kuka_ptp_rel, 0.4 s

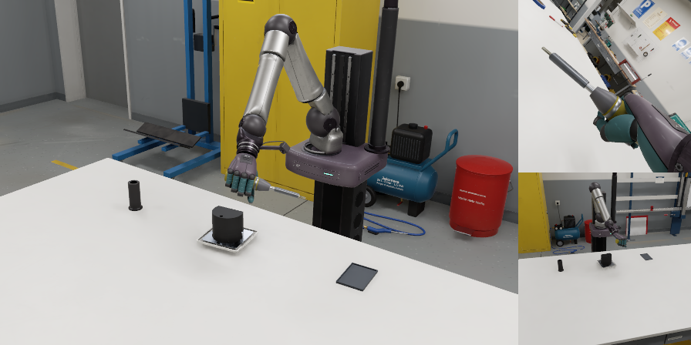R joints 32 28 37 112 -61 -12 20, 598 72 193, 36 3 -93, 76 57 32, 0, tips 36 62 104, 20 34 73, 5 35 74, -9 28 69, -20 27 69. Torso joints 629. Base. Camera 1727 956 880, -74 -55 -38, -60 80 1

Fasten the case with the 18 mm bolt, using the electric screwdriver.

PTP_REL {A1 2.26, A2 -1.33, A3 -3.87, A4 1.01, A5 -4.82, A6 -9.70, A7 -11.86}
SET_thumb({thumb_x -0.2, thumb_y -0.5, thumb_z 1.1})
